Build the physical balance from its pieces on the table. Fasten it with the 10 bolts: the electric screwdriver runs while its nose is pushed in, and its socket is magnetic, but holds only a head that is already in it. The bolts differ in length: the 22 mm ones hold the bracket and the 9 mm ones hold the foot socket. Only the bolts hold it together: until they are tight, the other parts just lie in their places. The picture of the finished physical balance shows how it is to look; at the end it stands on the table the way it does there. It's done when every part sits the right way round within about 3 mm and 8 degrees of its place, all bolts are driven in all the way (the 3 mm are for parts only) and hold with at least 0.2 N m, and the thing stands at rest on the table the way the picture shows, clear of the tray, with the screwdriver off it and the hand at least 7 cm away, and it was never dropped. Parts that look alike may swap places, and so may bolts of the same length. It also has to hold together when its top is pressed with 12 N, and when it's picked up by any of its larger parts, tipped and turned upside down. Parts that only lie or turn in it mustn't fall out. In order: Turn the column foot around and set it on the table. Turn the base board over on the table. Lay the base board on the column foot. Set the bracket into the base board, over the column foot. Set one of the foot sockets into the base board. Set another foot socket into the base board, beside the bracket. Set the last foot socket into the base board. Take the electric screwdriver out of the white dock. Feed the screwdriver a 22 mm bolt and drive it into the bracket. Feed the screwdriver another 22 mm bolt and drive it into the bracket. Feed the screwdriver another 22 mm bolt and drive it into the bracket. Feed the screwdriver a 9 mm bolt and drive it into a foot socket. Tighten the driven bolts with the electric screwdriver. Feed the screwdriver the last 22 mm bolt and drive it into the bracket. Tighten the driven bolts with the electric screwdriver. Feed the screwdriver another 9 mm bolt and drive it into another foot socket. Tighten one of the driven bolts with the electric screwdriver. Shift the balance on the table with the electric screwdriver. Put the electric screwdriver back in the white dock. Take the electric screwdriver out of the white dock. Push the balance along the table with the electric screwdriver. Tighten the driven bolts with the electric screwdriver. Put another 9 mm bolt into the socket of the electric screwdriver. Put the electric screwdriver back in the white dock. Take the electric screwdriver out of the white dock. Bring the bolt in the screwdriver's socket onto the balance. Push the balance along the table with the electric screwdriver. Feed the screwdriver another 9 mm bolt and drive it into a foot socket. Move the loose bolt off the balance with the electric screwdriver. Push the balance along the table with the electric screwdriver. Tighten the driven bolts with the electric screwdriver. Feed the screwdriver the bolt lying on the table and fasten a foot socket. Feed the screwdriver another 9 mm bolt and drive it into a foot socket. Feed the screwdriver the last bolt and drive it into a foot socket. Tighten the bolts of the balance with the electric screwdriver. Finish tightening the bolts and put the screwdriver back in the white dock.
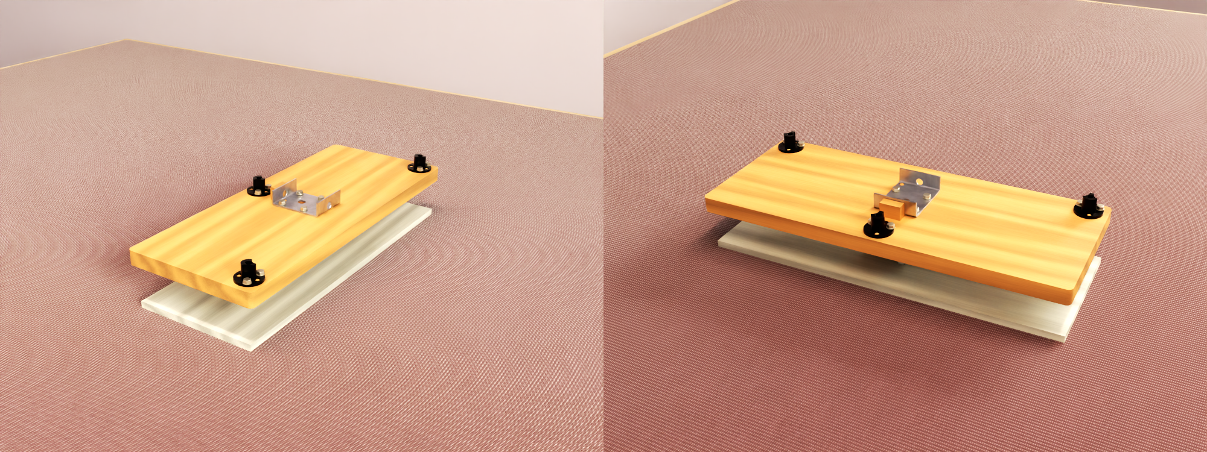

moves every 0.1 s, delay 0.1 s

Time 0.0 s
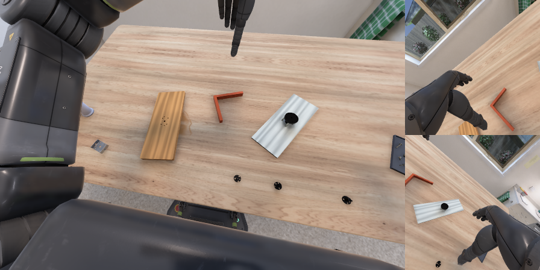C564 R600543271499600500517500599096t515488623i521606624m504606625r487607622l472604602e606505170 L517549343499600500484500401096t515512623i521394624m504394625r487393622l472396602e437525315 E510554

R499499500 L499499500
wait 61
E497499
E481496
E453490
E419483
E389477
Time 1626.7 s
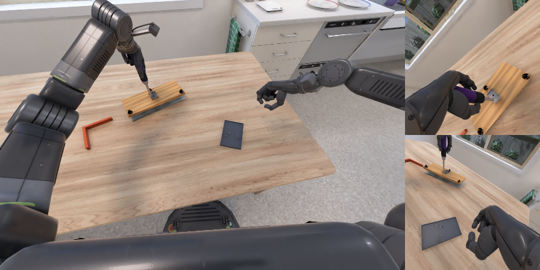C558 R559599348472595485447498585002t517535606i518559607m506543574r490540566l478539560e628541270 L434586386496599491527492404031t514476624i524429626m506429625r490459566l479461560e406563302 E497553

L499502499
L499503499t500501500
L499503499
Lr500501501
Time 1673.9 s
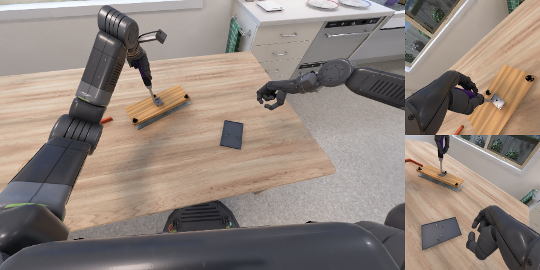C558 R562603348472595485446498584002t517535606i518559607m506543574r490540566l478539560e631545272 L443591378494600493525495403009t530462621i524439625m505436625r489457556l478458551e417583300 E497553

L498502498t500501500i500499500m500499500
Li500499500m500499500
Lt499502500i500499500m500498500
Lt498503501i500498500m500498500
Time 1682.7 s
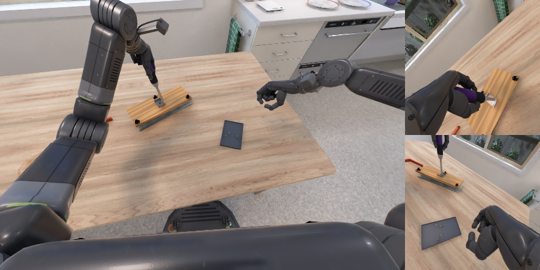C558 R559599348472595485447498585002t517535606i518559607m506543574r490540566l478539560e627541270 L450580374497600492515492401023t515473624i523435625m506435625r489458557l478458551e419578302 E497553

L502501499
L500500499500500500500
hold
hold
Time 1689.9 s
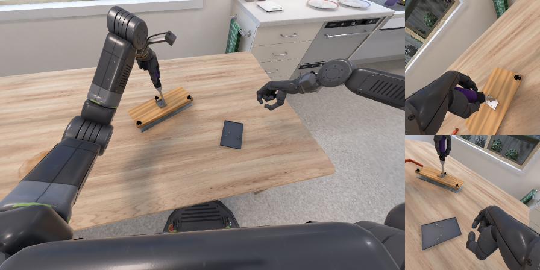C558 R560598346472595485447498585002t517535606i518559607m506543574r490540566l478539560e628540268 L450586374496600492515493401022t515473624i525436625m506436625r489457556l478458551e420580299 E497553

hold
Lt504467487
Li497513496
hold
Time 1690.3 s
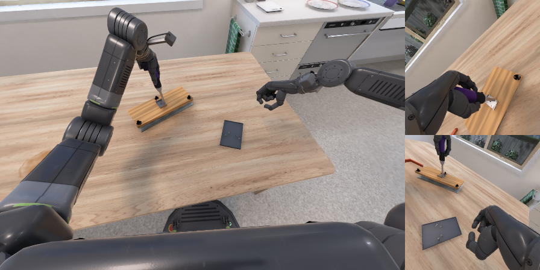C558 R559598346472595485447498585002t517535606i518559607m506543574r490540566l478539560e627540269 L450586374496600492515493401022t517473624i525436625m505437624r489457556l478458551e419580300 E497553

hold
Lt496468487i498515495
L499509498
hold
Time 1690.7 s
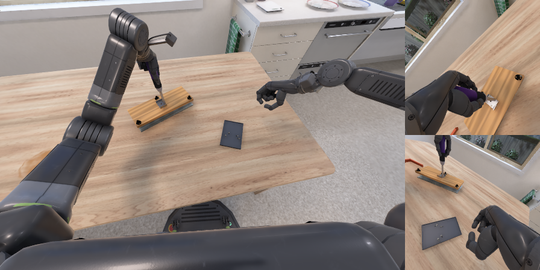C558 R559598346472595485447498585002t517535606i518559607m506543574r490540566l478539560e627540269 L450586374495600492516493402019t526471624i524435625m504438624r489457556l478458551e420580300 E497553

L500510499
L499510499m501512494
Lt495469487i497514495
hold
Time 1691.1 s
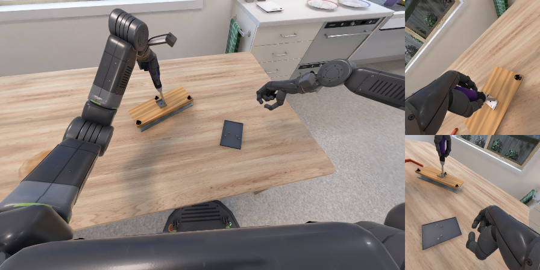C558 R559598346472595485447498585002t517535606i518559607m506543574r490540566l478539560e628540269 L450587374495600492515493401020t525471624i524435625m505438624r489457556l478458551e420580300 E497553

hold
hold
hold
L499510498
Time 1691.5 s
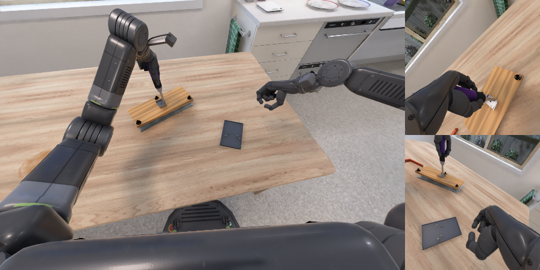C558 R559598346472595485447498585002t517535606i518559607m506543574r490540566l478539560e628540269 L450587374495600492515493401020t525472624i524435625m505438624r489457556l478458551e420580300 E497553

hold
hold
Lt495470488e505509497
L499507499t495472489i498513496m500511495
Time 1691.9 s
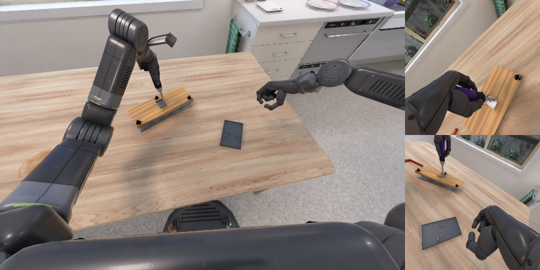C558 R559598346472595485447498585002t517535606i518559607m506543574r490540566l478539560e628540269 L450587374496600492515493401020t524472624i524435625m505438624r489457556l478458551e420581299 E497553

L499504499t494473490i498512497m500510496
L499501499t494474491
L499499498t495475491i498511496m501509496
Lt495475491i498511496
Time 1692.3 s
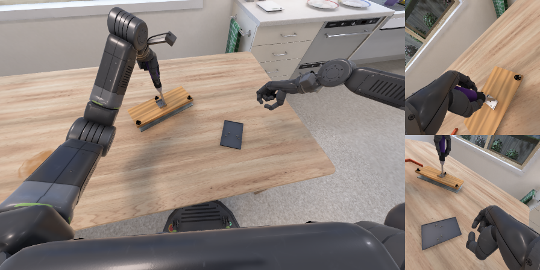C558 R559598346472595485447498585002t517535606i518559607m506543574r490540566l478539560e628540269 L450586374496600492515492401020t524472624i524435625m505437624r489457556l478458551e421581299 E497553

L499501498
Lt495476492
hold
hold
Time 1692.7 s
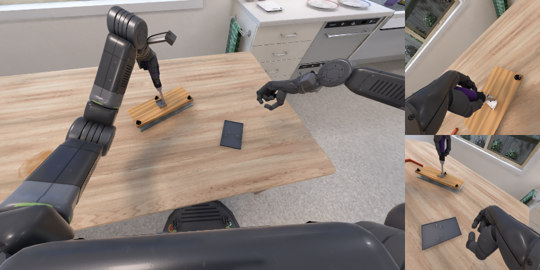C558 R560598346472595485447498585002t517535606i518559607m506543574r490540566l478539560e628540268 L450586374496600492515492401021t524472624i524435625m505437624r489457556l478458551e421581299 E497553

Lt496483495i499508498m500507497
Lt499495499i500502500m500502500
Lt500501500i500499500m500499500
Lt500501500i500499500m500499500
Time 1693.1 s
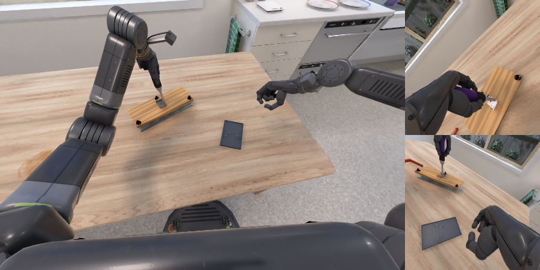C558 R559598346472595485447498585002t517535606i518559607m506543574r490540566l478539560e628540268 L450586374496600492515493401022t524473624i524434625m505436625r489457556l478458551e421581299 E497553

Lt500501500i500498500m500498500
Lt499502500i500498500m500497500
Lt499503500i499496500m500496500
Lt499503500i500498500
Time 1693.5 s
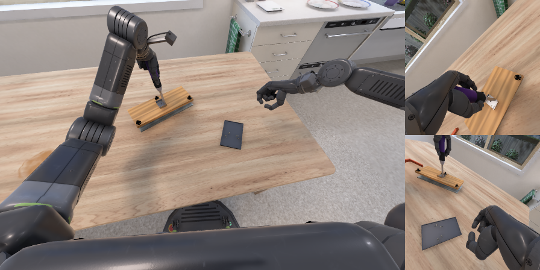C558 R560598346472595485447498585002t517535606i518559607m506543574r490540566l478539560e628540268 L450586374495600492515492401028t524476624i524432625m505433625r489457556l478458551e421581299 E497553

Li500500499
Li500501500
Lt500501499
hold
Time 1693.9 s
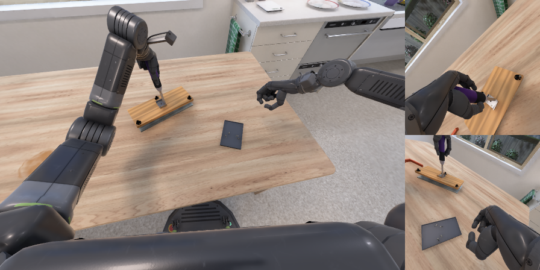C558 R560598346472595485447498585002t517535606i518559607m506543574r490540566l478539560e628540268 L450586374495600492515492401032t524478624i524431625m505431625r489457556l478458551e421581299 E497553

hold
Lt500499500
hold
hold
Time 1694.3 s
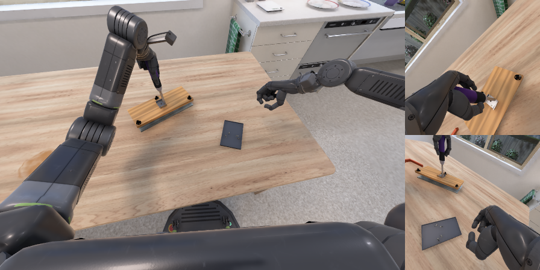C558 R560598346472595485447498585002t517535606i518559607m506543574r490540566l478539560e628540268 L450586374495600491515492401032t524478624i524431625m505431625r489457556l478458551e421581299 E497553

hold
Lt500499500
hold
hold
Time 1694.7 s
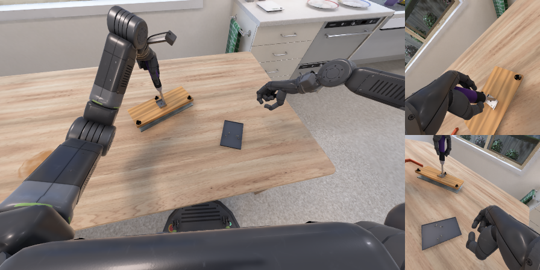C558 R560598346472595485447498585002t517535606i518559607m506543574r490540566l478539560e628540268 L450586374495600492515492401032t524478624i524431625m505431625r489457556l478458551e421581299 E497553

hold
L499501499t500499500
L499500499t500498500
L502498498
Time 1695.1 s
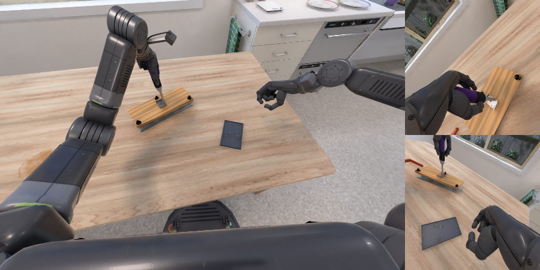C558 R560598346472595485447498585002t517535606i518559607m506543574r490540566l478539560e628540268 L450585374495600491515492401031t524477624i524431625m505431625r489457556l478458551e421580299 E497553

L506497497t500498500
L506497498
L502497500
L500498500
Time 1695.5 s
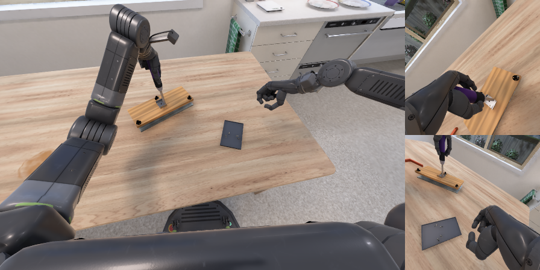C558 R559599348472595485447498585002t517535606i518559607m506543574r490540566l478539560e627541270 L452586375495599491515492402029t524476624i524431625m505431625r489457556l478458551e422581302 E497553

L499500500
hold
L499501499
hold
